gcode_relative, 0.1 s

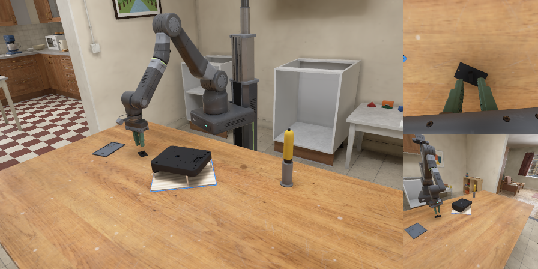R 564 76 62, 0 1 -100, 42 -91 -1, 22. Base. Camera 919 1320 630, -45 -80 -40, -85 52 -8

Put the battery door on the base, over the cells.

G91 G1 X-0.5 Y-0.2 Z-1.7
